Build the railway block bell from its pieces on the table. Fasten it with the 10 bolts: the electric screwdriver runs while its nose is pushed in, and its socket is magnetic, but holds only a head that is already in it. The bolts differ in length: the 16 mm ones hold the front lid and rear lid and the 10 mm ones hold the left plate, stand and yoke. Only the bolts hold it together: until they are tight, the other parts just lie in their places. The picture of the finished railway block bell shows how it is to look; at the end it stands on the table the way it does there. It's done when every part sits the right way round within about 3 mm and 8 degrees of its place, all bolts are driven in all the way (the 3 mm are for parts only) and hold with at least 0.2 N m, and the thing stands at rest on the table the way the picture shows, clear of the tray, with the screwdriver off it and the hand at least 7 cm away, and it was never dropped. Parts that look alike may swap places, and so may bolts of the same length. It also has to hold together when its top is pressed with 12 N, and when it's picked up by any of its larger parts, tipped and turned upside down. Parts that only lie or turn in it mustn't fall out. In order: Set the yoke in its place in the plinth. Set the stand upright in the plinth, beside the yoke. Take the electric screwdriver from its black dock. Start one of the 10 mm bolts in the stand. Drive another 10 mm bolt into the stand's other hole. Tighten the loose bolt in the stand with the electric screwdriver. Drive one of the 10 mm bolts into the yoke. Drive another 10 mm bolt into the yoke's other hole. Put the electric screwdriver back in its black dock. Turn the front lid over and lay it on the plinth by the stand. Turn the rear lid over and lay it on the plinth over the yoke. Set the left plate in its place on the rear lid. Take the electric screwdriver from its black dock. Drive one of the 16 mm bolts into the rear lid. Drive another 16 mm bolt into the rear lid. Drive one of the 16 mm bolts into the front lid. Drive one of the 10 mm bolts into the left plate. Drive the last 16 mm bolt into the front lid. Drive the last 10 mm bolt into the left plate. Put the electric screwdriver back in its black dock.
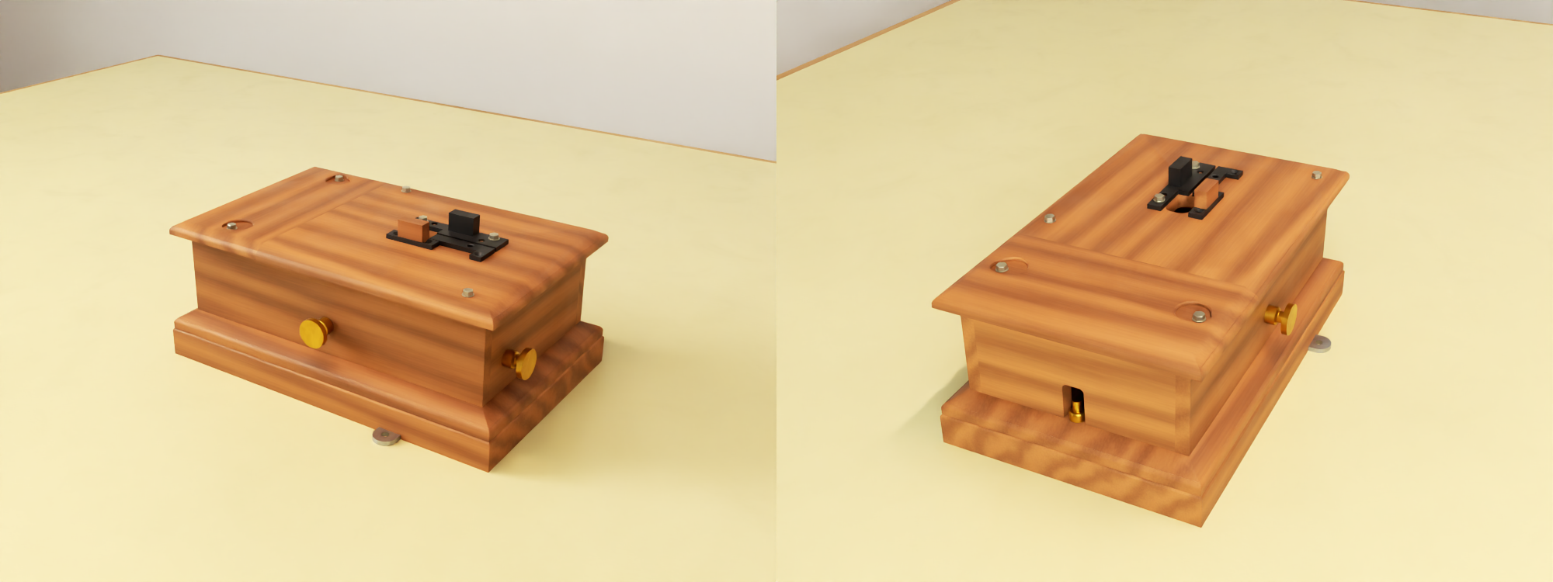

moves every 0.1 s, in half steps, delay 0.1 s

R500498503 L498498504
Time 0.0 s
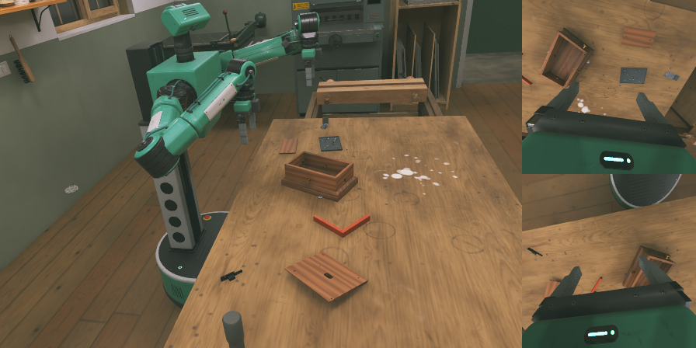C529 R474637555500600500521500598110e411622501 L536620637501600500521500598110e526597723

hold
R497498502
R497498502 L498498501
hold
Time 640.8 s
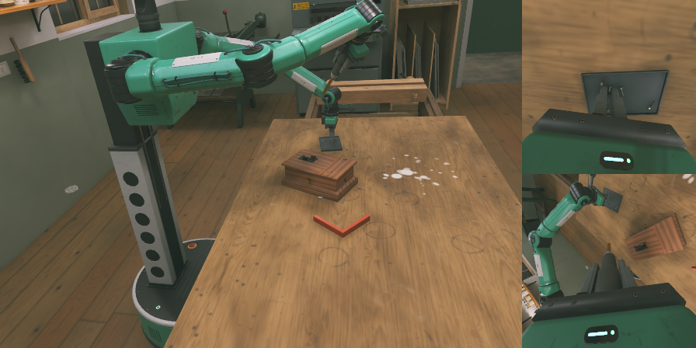C529 R554594584471578555537563431035e486570516 L562705678500600500472500404009e491606720

L496498498502500499491
hold
hold
hold
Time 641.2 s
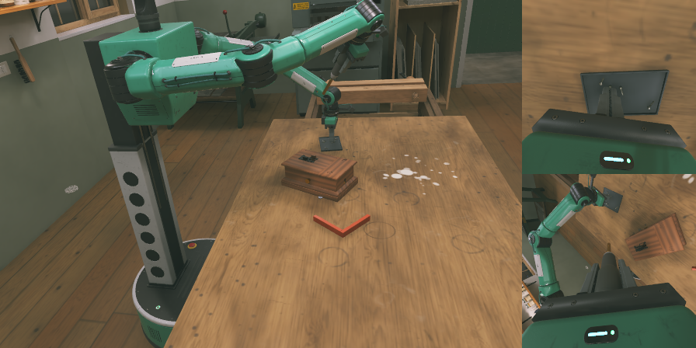C529 R554594584471578555537563431035e486570516 L562705678500600501472501404002e491606720

hold
hold
hold
hold
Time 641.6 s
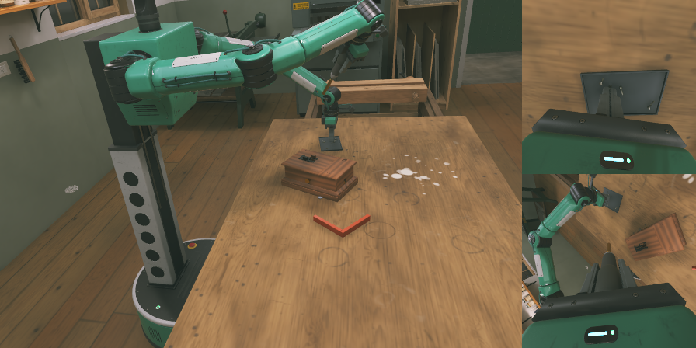C529 R554594584471578555537563431035e486570516 L562705678500600501472501404001e491606720

hold
hold
hold
hold
hold
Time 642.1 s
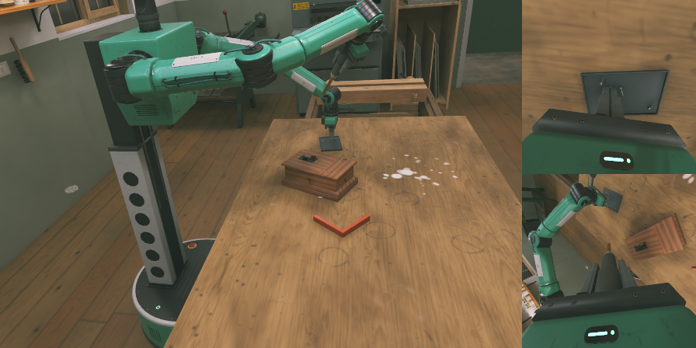C529 R554594584471578555537563431035e486570516 L562705678500600501472501404002e491606720

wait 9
R494500499 L497496500
R491508501 L497490500
R489522505503500500500 L497478495497502500500
R487540509504500502500 L492464486496506498500
R483556514504500502500 L483454473491512494500
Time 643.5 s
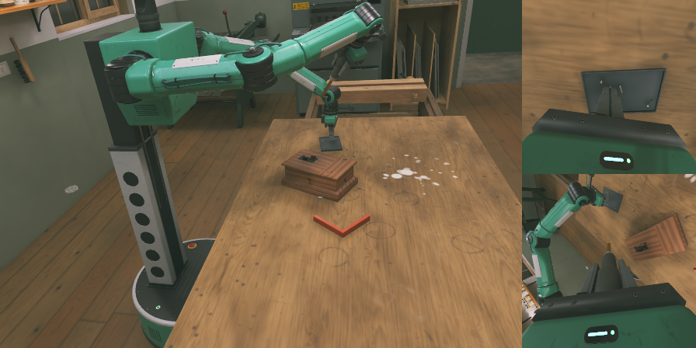C529 R553598586470577556537563432036e486572515 L561703677500600500471500404002e490605721

R479570522504500502500 L475444454486518490500
R475576527504500502500 L464438435481526487500e480474534
R475572530504500502500e498544501 L454434420476532483500
R478558528504500502500 L447434413473536479500
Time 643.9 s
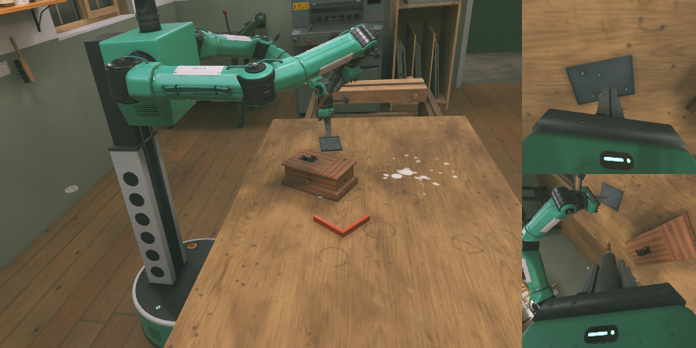C529 R550613591469575558535566434035e486581513 L556691667508599489457493410002e486600727

R482542523 L447432410473536475500
R485528518 L449432409474536474500
R488516511 L450432411476536473500
R492506506 L451434412477534470500e483490514
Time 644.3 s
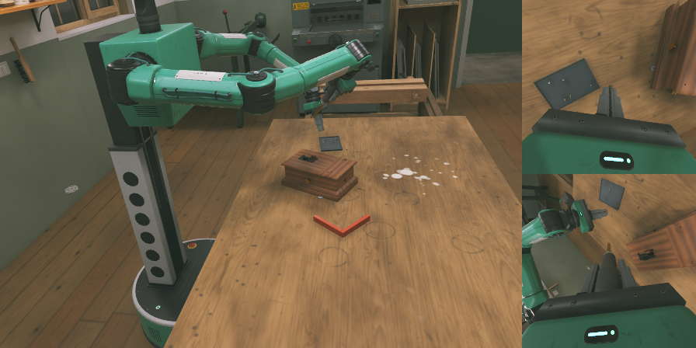C529 R547622596468574559535567434036e485587513 L545678649519593468434488426002e480597735

L450432411475534468500
L450434415478532469500
L456442426483526473500
L469452441487520478500
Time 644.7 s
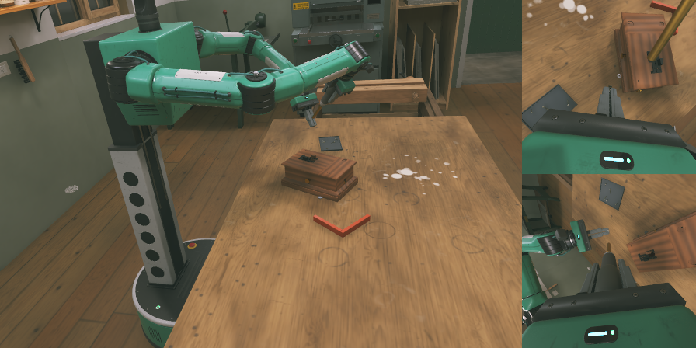C529 R546623596468574559535567434035e485587513 L536664631528581448416494445002e476595738

L479466459490514482500
L486480476493508490500
L492490489
hold
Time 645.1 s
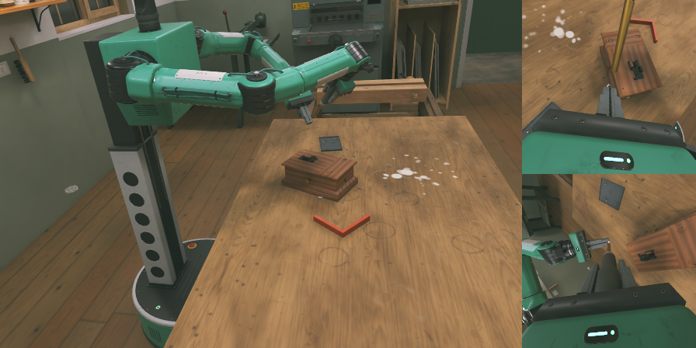C529 R547623596468574559535567434035e485587513 L532659624531575441412500453002e476596738

hold
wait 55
R496498498
R494500502
R492506506
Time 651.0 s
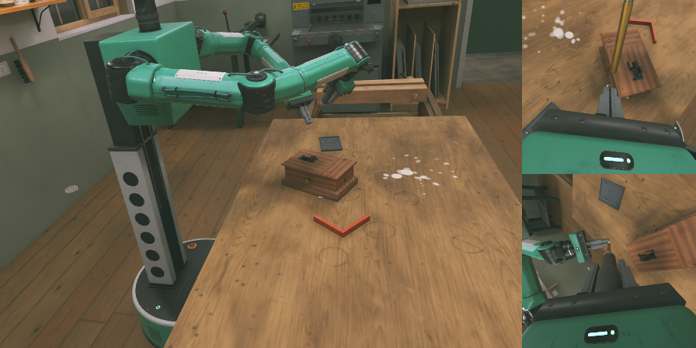C529 R546623596468574559535567434035e485587513 L532658624531574441412500453002e476596738

R490510510
R488512511
R489510508
R490508507
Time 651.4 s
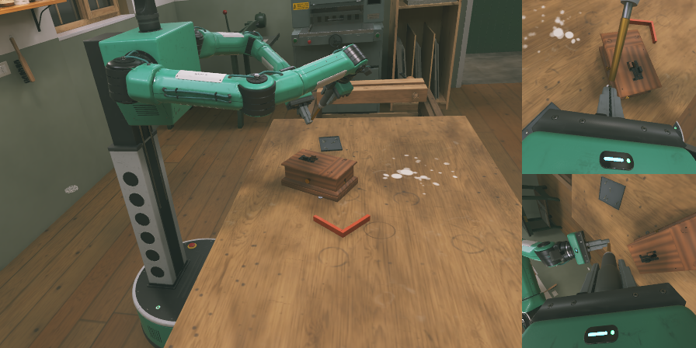C529 R545626599468574559535567434035e485589513 L532658624531574441412500453002e476596738

R493506505 L496496498
R495502503
R496500501
R496498501
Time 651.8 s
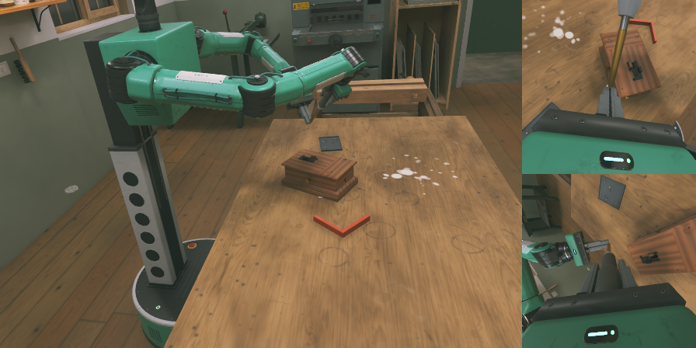C529 R544628600468574559535567434035e485590513 L532658624531574441412500453002e476596738

R496498501
R497498502
R494498502
R493500500
R493500497
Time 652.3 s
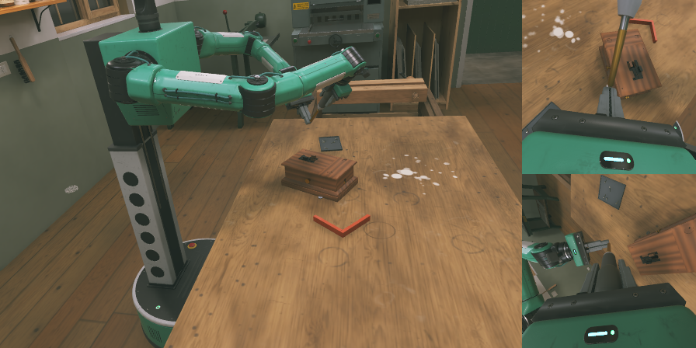C529 R544628600468575559535567434036e485590514 L532658624531575441412500453002e476596738

R495502496
hold
R496500501
R495498503500500500500
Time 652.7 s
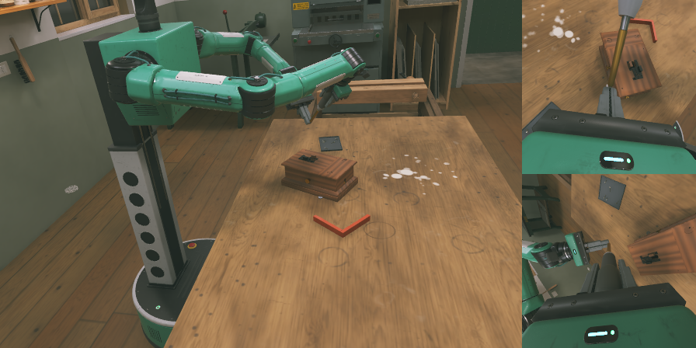C529 R544628600469574559535567435035e485591513 L532658624531575441412500453002e476596738

R493498505
R493502505
R493506505
R492508506
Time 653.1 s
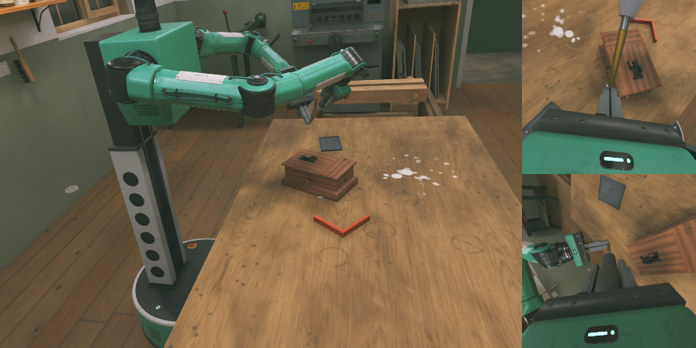C529 R544628600469574559535567434035e485590513 L532659624531575441412500453002e476596738

R489508508
R490506507
hold
R497498500
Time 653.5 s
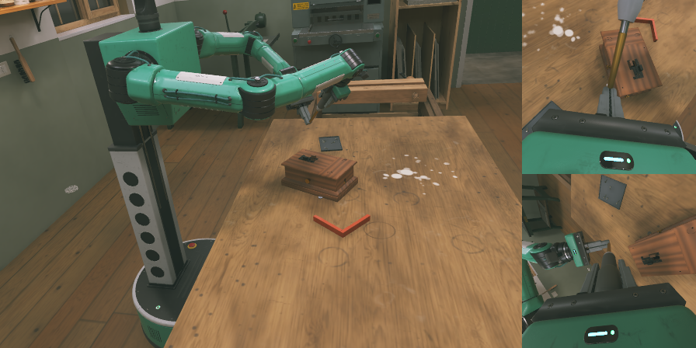C529 R543629601469574559535567434036e485591513 L531659624531575442412500453002e476596738

R499492496
R498492494
R498496497
hold
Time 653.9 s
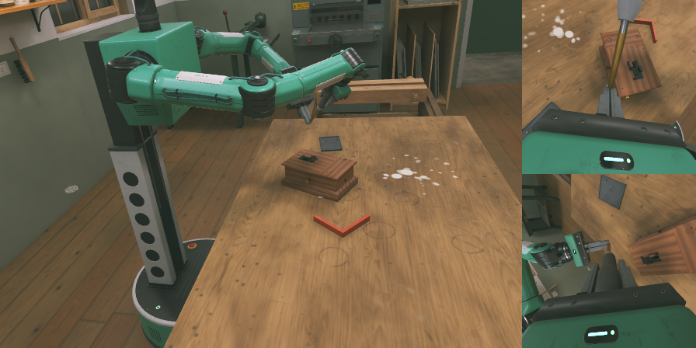C529 R544628601468574559535567434036e485591513 L532658624531575441412500453001e476596738

hold
hold
hold
hold
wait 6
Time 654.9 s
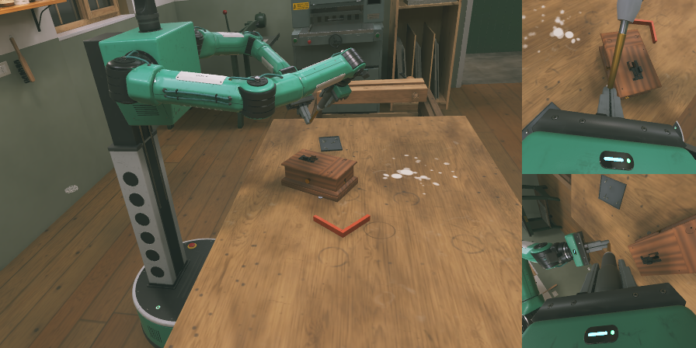C529 R544628601468574559535567435036e485591513 L532658624531574441412500453001e476596738

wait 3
L499498498499500498515
L499498498499500498511
L497498500
hold
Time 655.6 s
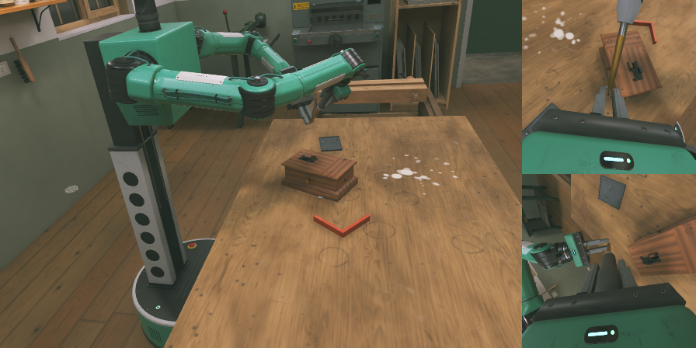C529 R544629601468574559535567434035e485591513 L532658624532574441412500453014e476596738

hold
hold
hold
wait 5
R496496498
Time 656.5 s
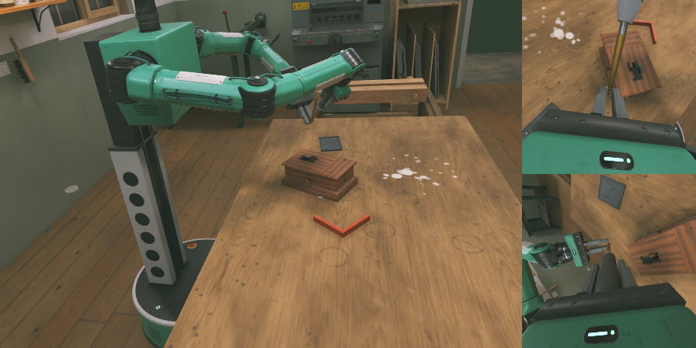C529 R544629601469574559535567434035e485591513 L532658624532574441412500453012e475596738

hold
hold
hold
hold
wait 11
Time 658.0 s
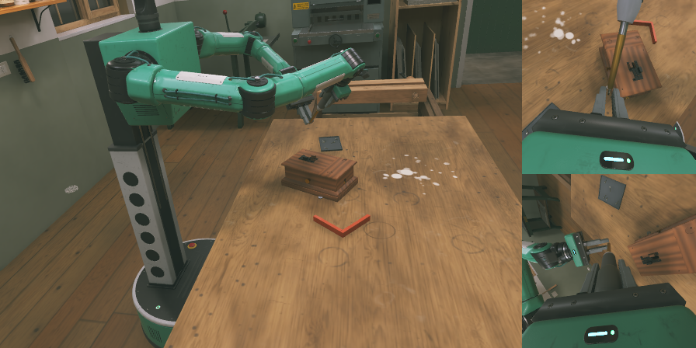C529 R544629601468574559535567434035e485591513 L532658624532574441412500453012e475596738

hold
hold
hold
hold
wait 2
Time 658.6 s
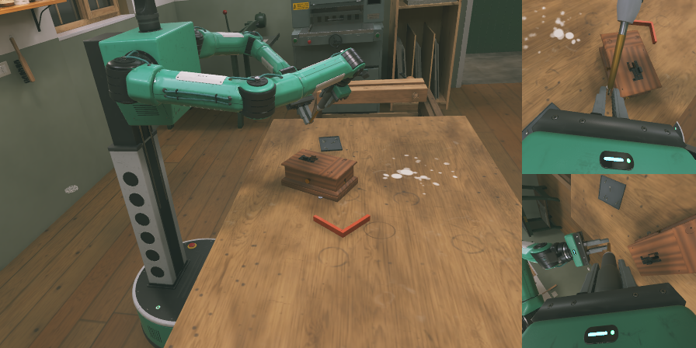C529 R544629601468574559535567434035e485591513 L532658624532574441412500453012e475596738

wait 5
R498494497
R498492494
R499488491
R501484487
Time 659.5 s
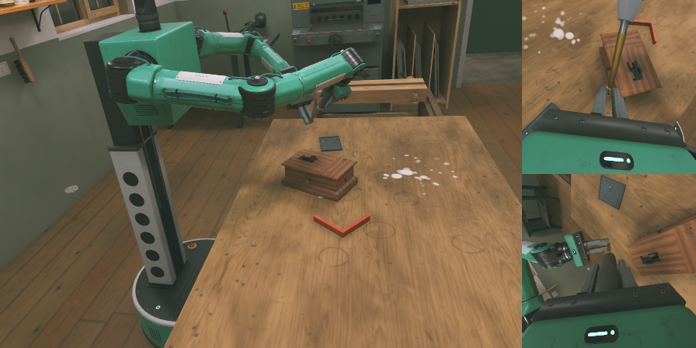C529 R544628600468574559535567434035e485591513 L532658624532574441412500453012e475596738

R499482488495500496500 L496496501
R491486494487500492500 L495492506
R475494506475500486500 L496490515502498503500
R458504517465500481500 L500492524504492509500
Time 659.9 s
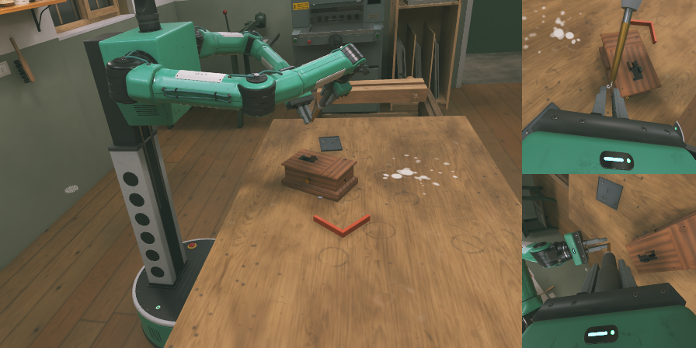C529 R544626599470577556536563432036e485588512 L532658624532574441412500453012e475596739

R447510525454500476500 L511504536504482517500
R441514531447500473500 L522522548508472526500e506492498
R442518533449500472500 L533542558510462535503
R447522532456500475500 L546556566514454541500
